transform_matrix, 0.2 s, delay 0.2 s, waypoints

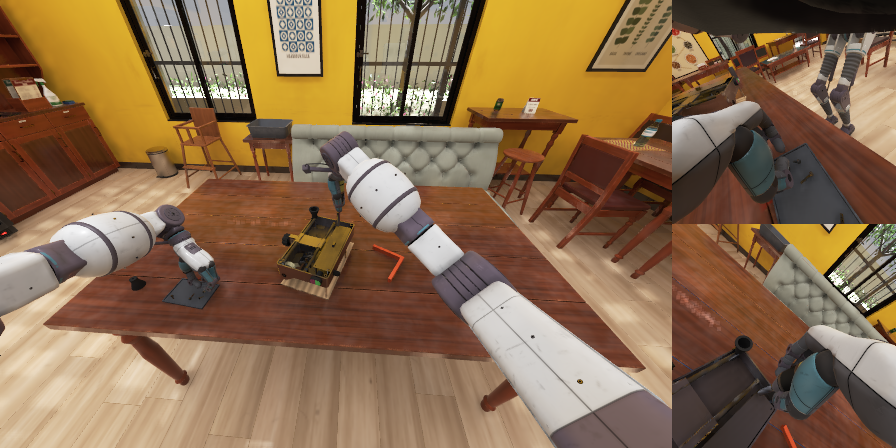R 911 -11 214, -6 -10 -99, 100 0 -6, 22, tips 22 32 152, 34 75 154, 9 73 153. L 674 443 30, -27 0 -96, 29 95 -8, 2, tips 24 -42 133, 27 -74 136, 9 -55 92. Base. Head 0 38. Camera 215 0 662, 79 0 -62, 0 -100 0
right matrix: -0.008 0.998 -0.064 0.911 0.995 0.002 -0.100 -0.011 -0.099 -0.064 -0.993 0.214; gripper: 0.022; thumb: 0.022 0.032 0.152; index: 0.034 0.075 0.154; middle: 0.009 0.073 0.153
left matrix: -0.919 0.289 -0.269 0.674 0.300 0.954 -0.002 0.443 0.256 -0.083 -0.963 0.030; gripper: 0.002; thumb: 0.024 -0.042 0.133; index: 0.027 -0.074 0.136; middle: 0.009 -0.055 0.092
base: 0.000 0.000 0.000
head: 0.000 0.664

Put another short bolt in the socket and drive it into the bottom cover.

right matrix: -0.008 0.998 -0.060 0.912 0.996 0.003 -0.089 -0.011 -0.089 -0.061 -0.994 0.208; gripper: 0.007; thumb: 0.022 0.051 0.146; index: 0.031 0.065 0.150; middle: 0.008 0.066 0.150
left matrix: -0.919 0.289 -0.270 0.674 0.300 0.954 -0.002 0.443 0.257 -0.083 -0.963 0.030; index: 0.026 -0.074 0.136
head: -0.002 0.666
